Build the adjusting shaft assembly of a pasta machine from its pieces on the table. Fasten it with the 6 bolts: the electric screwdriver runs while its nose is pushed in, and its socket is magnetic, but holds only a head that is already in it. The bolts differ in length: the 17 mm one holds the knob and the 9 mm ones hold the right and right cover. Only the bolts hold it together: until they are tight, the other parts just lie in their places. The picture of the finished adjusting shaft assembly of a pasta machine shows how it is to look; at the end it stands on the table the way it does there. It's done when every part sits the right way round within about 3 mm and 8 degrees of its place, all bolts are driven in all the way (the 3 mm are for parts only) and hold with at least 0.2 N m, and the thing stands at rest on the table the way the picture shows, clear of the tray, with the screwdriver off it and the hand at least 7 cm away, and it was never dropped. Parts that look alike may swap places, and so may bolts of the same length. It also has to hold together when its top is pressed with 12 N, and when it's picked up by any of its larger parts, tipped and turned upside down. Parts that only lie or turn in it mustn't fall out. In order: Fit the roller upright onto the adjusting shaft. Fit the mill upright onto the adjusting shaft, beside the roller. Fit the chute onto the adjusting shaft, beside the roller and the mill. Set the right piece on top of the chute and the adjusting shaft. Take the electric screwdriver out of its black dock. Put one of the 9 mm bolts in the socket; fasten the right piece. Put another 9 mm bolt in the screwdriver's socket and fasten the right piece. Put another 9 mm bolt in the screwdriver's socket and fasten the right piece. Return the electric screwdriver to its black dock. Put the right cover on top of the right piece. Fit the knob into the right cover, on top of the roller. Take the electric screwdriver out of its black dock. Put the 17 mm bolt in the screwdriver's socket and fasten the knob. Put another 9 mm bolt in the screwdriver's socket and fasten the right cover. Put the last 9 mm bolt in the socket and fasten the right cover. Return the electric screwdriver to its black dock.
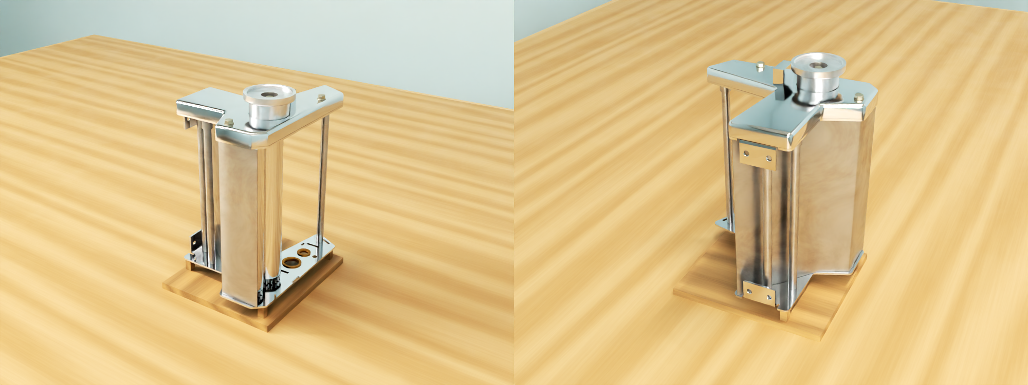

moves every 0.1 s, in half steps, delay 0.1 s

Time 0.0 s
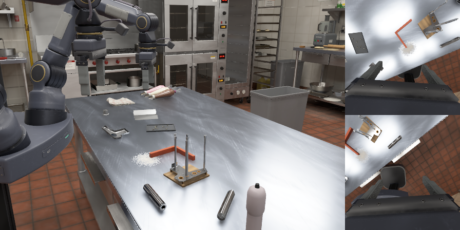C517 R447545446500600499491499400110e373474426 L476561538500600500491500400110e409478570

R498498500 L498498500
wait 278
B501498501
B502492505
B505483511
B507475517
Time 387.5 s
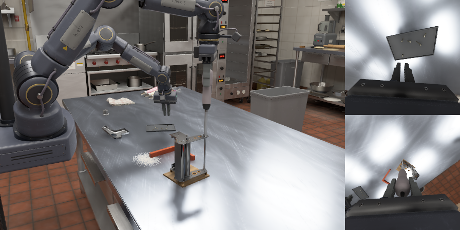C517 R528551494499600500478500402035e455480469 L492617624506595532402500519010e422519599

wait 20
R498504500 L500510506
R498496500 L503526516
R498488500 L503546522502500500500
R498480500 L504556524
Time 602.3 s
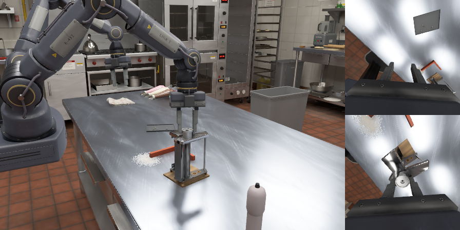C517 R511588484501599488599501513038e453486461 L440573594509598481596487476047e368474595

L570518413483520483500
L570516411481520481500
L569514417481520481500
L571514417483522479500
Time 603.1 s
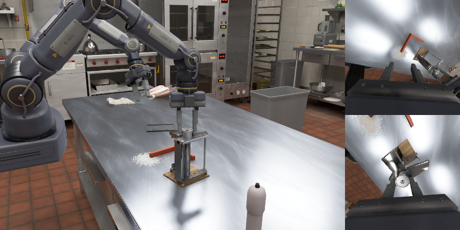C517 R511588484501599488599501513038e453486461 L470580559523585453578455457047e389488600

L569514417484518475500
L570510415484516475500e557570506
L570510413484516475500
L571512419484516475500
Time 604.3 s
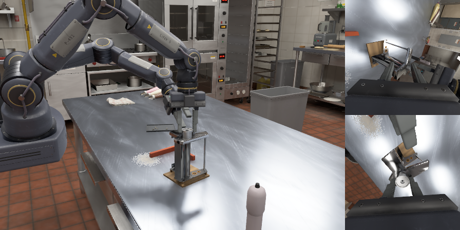C517 R511588484500599488599501513038e453486461 L515589505537552423531415458047e425535582

L537508455495504488500
L520502477
hold
L498498502
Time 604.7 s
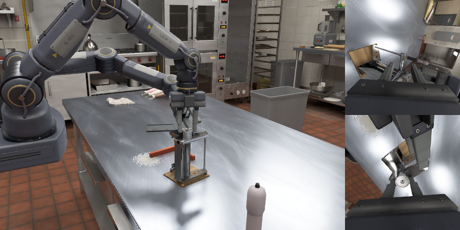C517 R511588484500599488599501513038e453486461 L520590499538548421526412459047e428541575

hold
hold
hold
hold
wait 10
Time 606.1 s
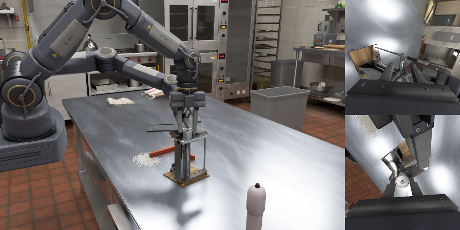C517 R511588484500599488599501513038e453486461 L520591499538548421526412459047e428541575

hold
hold
hold
hold
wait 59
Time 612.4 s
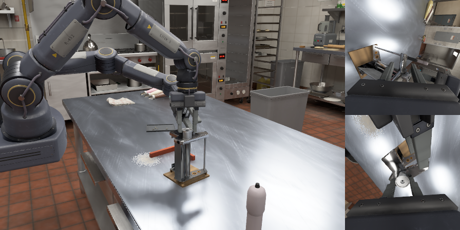C517 R511588484500599488599501513038e453486461 L520591499538548421526412459047e428541575

hold
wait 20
R498500498500500498500
R498500498502500496500
hold
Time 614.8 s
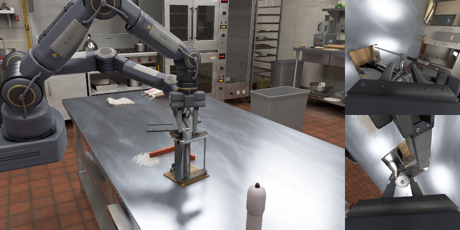C517 R511588484501599488599501513038e453486461 L520591499538548421526412459047e428541575

R498502498502500498500
R498500498502496498500
R498500498502490498500
R498500498500488498500
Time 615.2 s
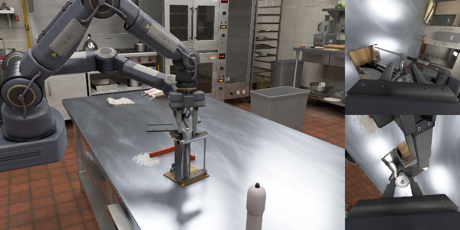C517 R511588484502599490599499514038e452485460 L520591499538548421526412459047e428541575

R500500500498490500500
R500502500498498500500
R500500500500510500500
R498500500500518498500
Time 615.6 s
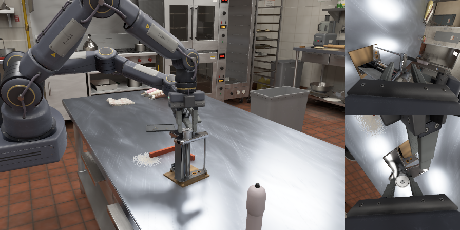C517 R511588483503599490598499520038e452485459 L520591499538548421526412459047e428541575

R498500500500520498500
R498500500500516498500
R500500498500514500500
R500500500500504500500
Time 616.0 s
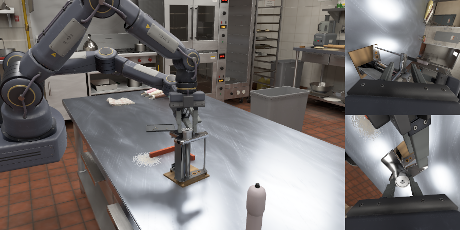C517 R511588483502599490600499507038e452485460 L520591499538548421526412459047e428541575

R498500500500494498500
R498500500500488498500
R498500500500488498500
hold
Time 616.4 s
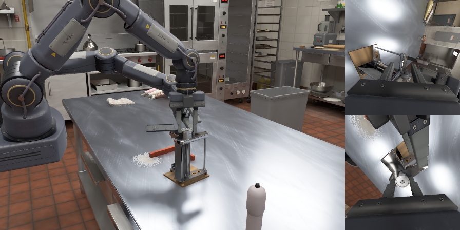C517 R511588483502599490600499510038e452485460 L520591499538548421526412459047e428541575

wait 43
R498500500500500500514
R498500500500500500510
hold
hold
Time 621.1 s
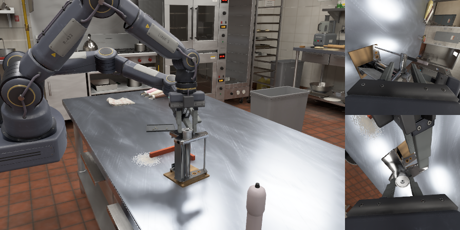C517 R511588483503600490599499513038e452485459 L520591499538548421526412459047e428541575

hold
R498498500
hold
R498496500504500502500
R498496500508500501500
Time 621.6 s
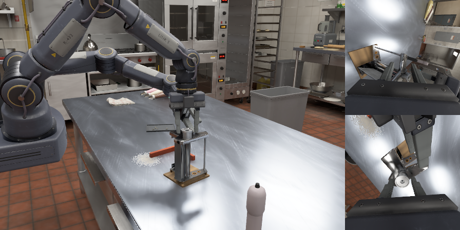C517 R511588483503599490599499513048e452485459 L520591499538548421526412459047e428541575

R498496500510500503500
R496498502510500503500
R498498502508500503500
R498498502506500502500
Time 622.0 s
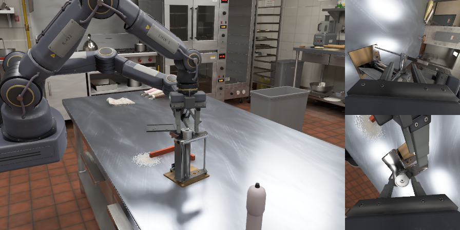C517 R511588483500600497599500513048e452486457 L520591499538548421526412459047e428541575

R498498502504500500500
hold
hold
hold
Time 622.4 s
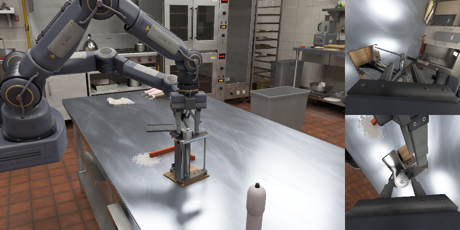C517 R512588483500600500599500513048e452486455 L520591499538548421526412459047e428541575

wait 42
R496498500500502500500
R496498500500520500500
R496496500500546500500
R496496502500568500500
R496498500500580500500
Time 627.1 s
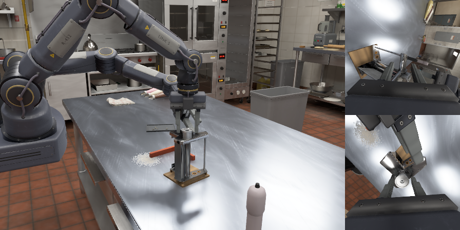C517 R511588483500600500599500484048e452485457 L520591499538548421526412459047e428541575

R496498500500578500500
R496498500500570500500
R496498502500546500500
R496498502500518500500
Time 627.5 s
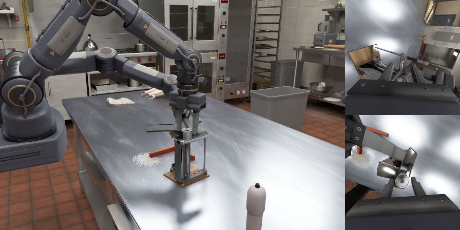C517 R511588483500600500582500443048e451484460 L520591499538548421526412459047e428541575

hold
R498498500
R498498500500500500460
R498498500500500500460
R496498500500500500460
R496498500500500500460
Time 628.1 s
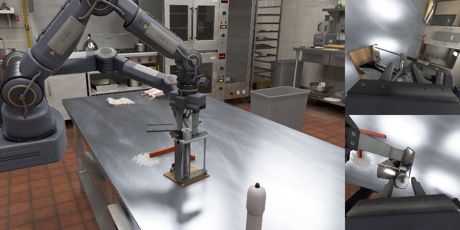C517 R511588483500600500580500440043e451484461 L520591499538548421526412459047e428541575

R496498500500500500490
R496498500500500500490
R496498500500500500490
hold
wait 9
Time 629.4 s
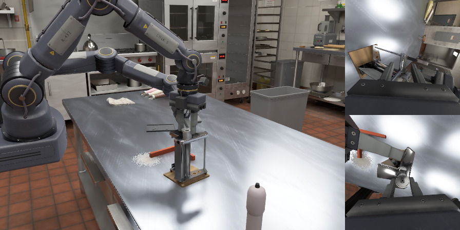C517 R511588483500600500580500440038e451484460 L520591499538548421526412459047e428541575

hold
hold
hold
hold
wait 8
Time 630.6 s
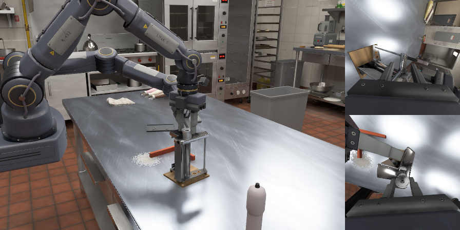C517 R511588483500600500580500440038e451484460 L520591499538548421526412459047e428541575

hold
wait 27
R498498500
R498496500502500502500
R498496500502500504500
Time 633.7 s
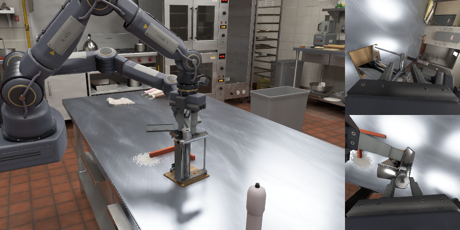C517 R511588483499600500580501440038e451484460 L520591499538548421526412459047e428541575

R498496500502500504500
hold
R498498500
hold
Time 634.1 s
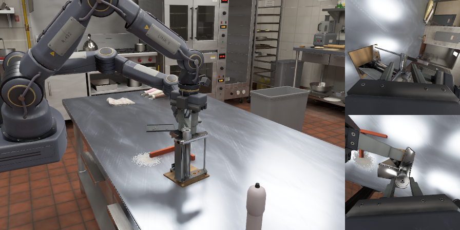C517 R511588483497600502580503440038e451485460 L520591499538548421526412459047e428541575

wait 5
R498500500
hold
R498500500
hold
R498500500500498500500
R498500500500494500500
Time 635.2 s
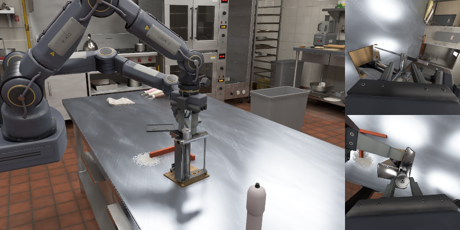C517 R511588483497600502580504440038e452485460 L520591499538548421526412459047e428541575

R498500502500490500500
R496498500500490498500
R496500500500496498500
R496500500500506500500
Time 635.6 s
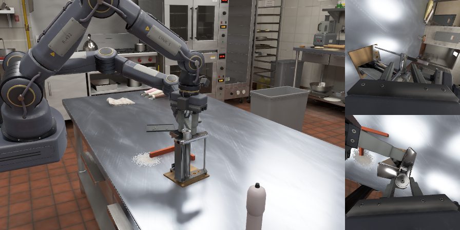C517 R511589483497600502583504444038e452485459 L520591499538548421526412459047e428541575

R498498500498512500500
R500498500500514500500
R498500500500514500500
R498500502500512500500
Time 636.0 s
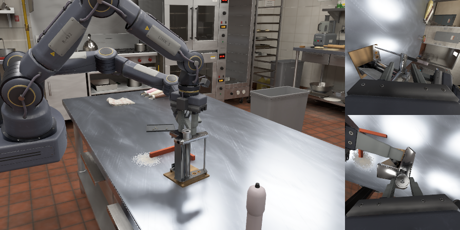C517 R511589483497600502579504439038e452485460 L520591499538548421526412459047e428541575

R496500502498504498500
R496500500500494498500
R496500500500490500500
R498500500500492500500
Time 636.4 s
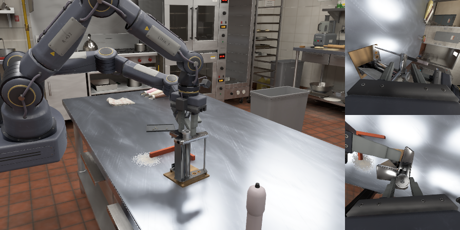C517 R511589483498600502578503437038e452485460 L520591499538548421526412459047e428541575

hold
R498500500500498500500
hold
hold
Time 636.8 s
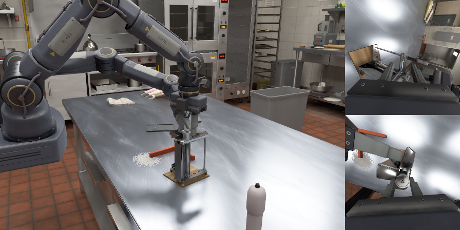C517 R511590483497600502580503440038e452485460 L520591499538548421526412459047e428541575

hold
hold
hold
Re503504492
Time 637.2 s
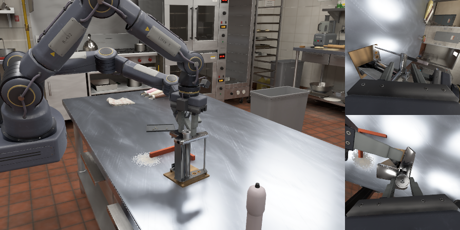C517 R511590483497600502580504440038e452486460 L520591499538548421526412459047e428541575

hold
hold
hold
hold
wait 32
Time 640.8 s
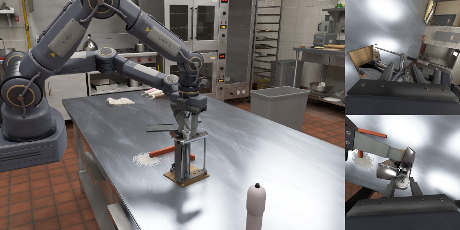C517 R511590483497600502580504440038e453486459 L520591499538548421526412459047e428541575

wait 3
R498500500
R498502500
hold
hold
R498502500
hold
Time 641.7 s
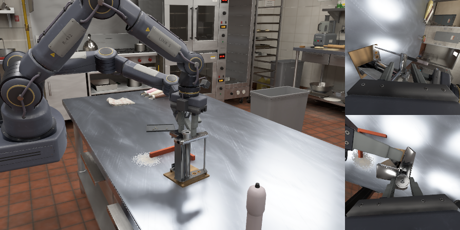C517 R511590483497600502580504440038e453486459 L520591499538548421526412459047e428541575

hold
hold
R498502500
hold
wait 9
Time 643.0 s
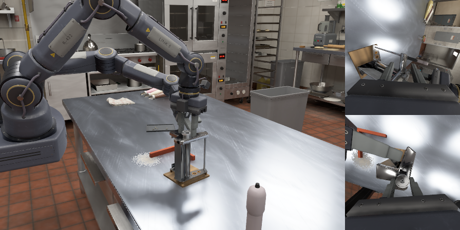C517 R511590483497600502580504440038e453486459 L520591499538548421526412459047e428541575

hold
hold
hold
hold
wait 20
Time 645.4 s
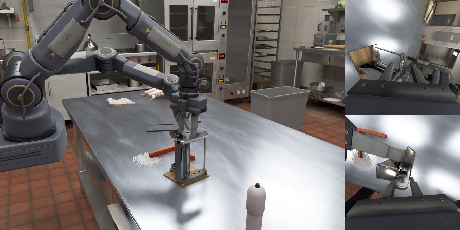C517 R511590483497600502580504440038e453486459 L520591499538548421526412459047e428541575

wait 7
R498500500500500500515
R498500500500500500509
hold
hold
hold
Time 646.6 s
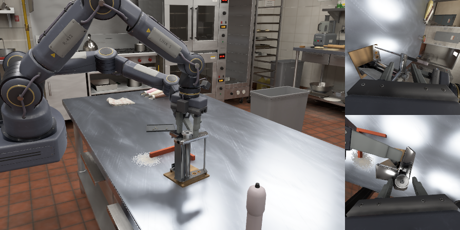C517 R511591483497600502580504440053e453486459 L520591499538548421526412459047e428541575

hold
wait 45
R496492500 L492496507502500500500
R494472500500504498500 L476492526504500502500
R488454499500510498500 L455488549506498504500
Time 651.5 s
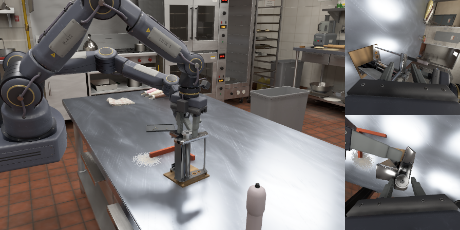C517 R511590483497600502580504440047e453486459 L520591499538548421526413459047e428540575

R476448494498520498500 L438484568511498507500
R465454488498530500500 L429484577513500509500
R459460485498534500500 L427484581515500509500
R459466485498534498500 L427486583517500511500e452436557
